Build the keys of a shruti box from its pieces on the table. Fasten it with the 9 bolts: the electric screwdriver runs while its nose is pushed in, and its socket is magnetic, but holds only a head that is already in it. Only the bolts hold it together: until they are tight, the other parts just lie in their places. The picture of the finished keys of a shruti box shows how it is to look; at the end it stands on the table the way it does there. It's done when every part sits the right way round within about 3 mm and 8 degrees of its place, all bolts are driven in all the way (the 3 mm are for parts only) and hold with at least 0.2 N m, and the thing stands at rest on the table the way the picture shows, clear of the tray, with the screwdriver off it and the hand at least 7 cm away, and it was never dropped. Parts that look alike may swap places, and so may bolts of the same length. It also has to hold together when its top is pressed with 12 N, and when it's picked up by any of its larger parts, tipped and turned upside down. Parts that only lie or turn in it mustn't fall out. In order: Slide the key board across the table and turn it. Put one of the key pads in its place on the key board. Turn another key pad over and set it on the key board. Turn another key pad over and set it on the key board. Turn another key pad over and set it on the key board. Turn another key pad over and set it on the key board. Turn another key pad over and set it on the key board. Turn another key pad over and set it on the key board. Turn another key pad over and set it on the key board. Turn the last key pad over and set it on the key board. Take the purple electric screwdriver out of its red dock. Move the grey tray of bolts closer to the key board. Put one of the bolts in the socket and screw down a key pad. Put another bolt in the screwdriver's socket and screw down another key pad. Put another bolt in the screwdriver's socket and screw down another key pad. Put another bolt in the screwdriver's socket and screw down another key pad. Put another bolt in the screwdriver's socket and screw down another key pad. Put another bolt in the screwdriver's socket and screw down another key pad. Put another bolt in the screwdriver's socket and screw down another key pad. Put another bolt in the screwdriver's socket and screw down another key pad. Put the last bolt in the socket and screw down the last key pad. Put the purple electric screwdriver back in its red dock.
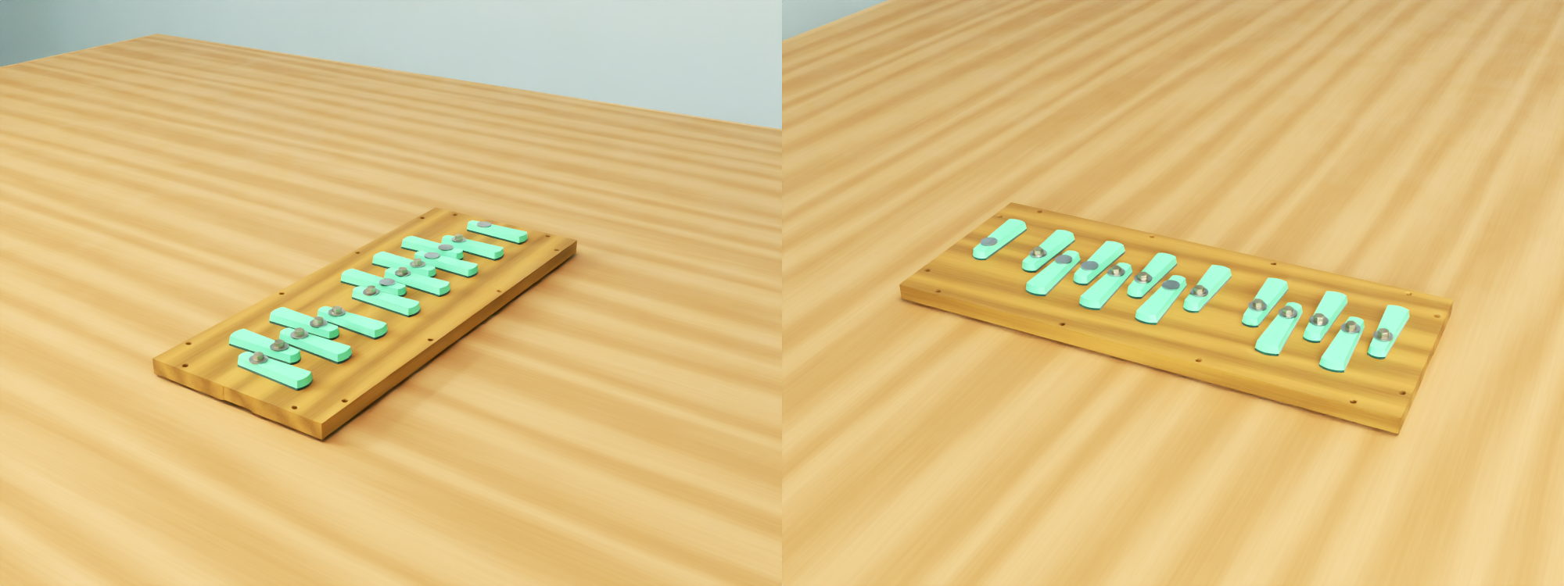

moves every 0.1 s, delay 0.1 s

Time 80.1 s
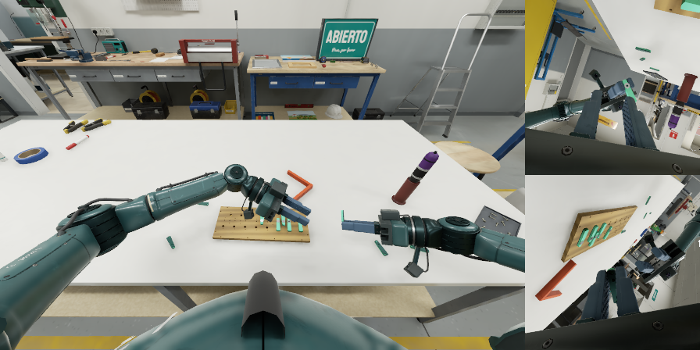C542 R557612317412534535452441435010e637557241 L534605319589530465532515593027e423584297 E500542

R496497495503500503500e499512490 L501497499494499498500
R496497496503500504500e499511491 L501497499494498498500
R497497496503500504500e499510492 L501497499494498497500
R497497495504499503500 L501497499494499497500
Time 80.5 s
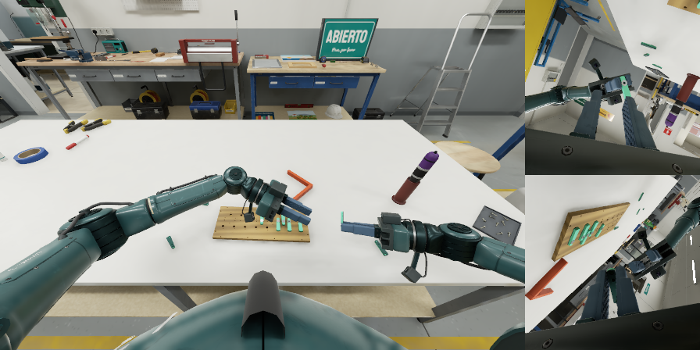C542 R555609315411527536455442432010e637560237 L534603318591523464531523592027e423586296 E500542

R496497495504499503500e498509493 L501497499494499498500
R494496494504499504500e496513489 L501495499492498497500
R489493489508499509500e493525481 L502491496485498494500
R484490485512499513500e487537474 L504488494479498492500
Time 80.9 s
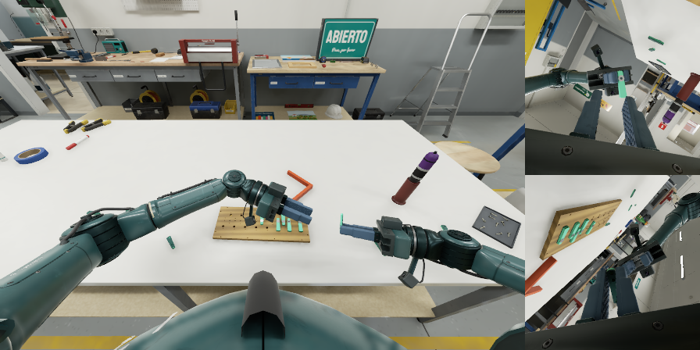C542 R552608312409517537460444427010e635568232 L535601317592513464530534589027e423589294 E500542

R482490487512500512500e484539475 L508490494481499493500e509518490
R482492492509500508500e483534482 L512492494488499495500
R484495498505500504500 L512497495494500497500e511511494
R488498501e492514499 L509499497
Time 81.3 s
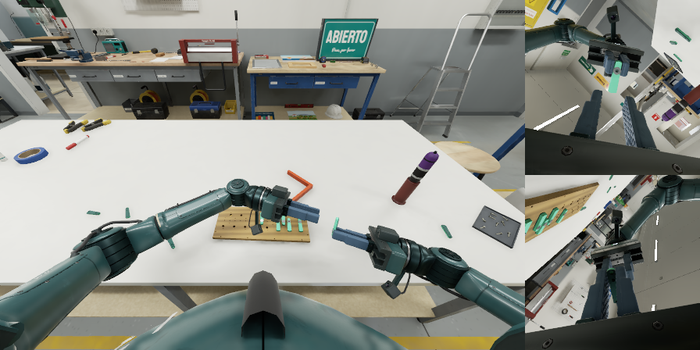C542 R544604308407500538467450420010e628582224 L540598314593498464533549581027e428595290 E500542

R494500501 L505501498
hold
R500500500500499500500
hold
